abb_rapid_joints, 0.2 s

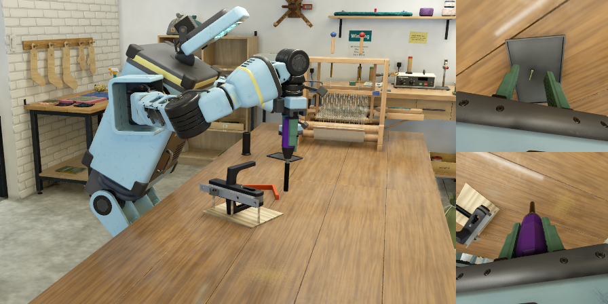R joints 118 51 -67 88 -89 115 7, 531 -351 326, 0 0 -100, 50 -87 0, 34. L joints 77 82 -69 67 -88 72 -63, 398 689 42, -1 0 -100, -72 -69 1, 42. Torso joints 411. Base. Camera 716 -1731 637, -24 94 -24, 97 25 1
T_ROB_R: MoveAbsJ [118.5,51.3,-66.8,88.1,-89.4,115.1,7.3], vmax, fine, tool0;
T_ROB_R: g_MoveTo 33.6;
T_ROB_L: MoveAbsJ [77.4,82.0,-69.0,66.8,-87.7,72.1,-62.8], vmax, fine, tool0;
T_ROB_L: g_MoveTo 42.3;
Set_torso [411.0];
Set_base [0.0,0.0,0.0];

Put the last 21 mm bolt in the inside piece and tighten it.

T_ROB_R: MoveAbsJ [118.6,51.3,-66.7,88.1,-89.3,115.3,7.3], vmax, fine, tool0;
T_ROB_R: g_MoveTo 0.0;
T_ROB_L: MoveAbsJ [77.3,82.0,-69.1,66.8,-87.6,72.0,-62.9], vmax, fine, tool0;
Set_base [-0.2,0.2,0.0];
